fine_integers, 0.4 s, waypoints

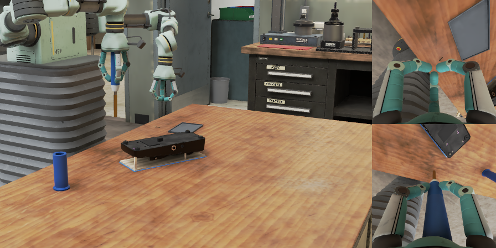R 451 -168 269, -1 -1 -100, -25 -97 1, 23, tips 0 -17 146, 18 9 146, -17 10 146. L 385 260 99, -1 -12 -99, 100 9 -2, 11, tips 0 14 132, 12 -7 131, -11 -6 131. Base. Camera 1457 -1616 576, -44 86 -26, 89 46 0
45056,-16789,26888,31077,-3957,-180,2260,0,-1736,14609,1829,950,14643,-1739,976,14636,38472,26039,9939,20646,22587,-1511,1118,0,1358,13165,1227,-685,13104,-1149,-639,13134,0,0,0

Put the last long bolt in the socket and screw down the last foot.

45064,-16806,26966,31072,-3956,-182,761,0,663,13204,-1465,-759,12143,1554,-833,12086,38625,25187,8740,26503,15093,-508,906,0,1372,13252,1219,-685,13237,-1202,-660,13211,9,-1,0
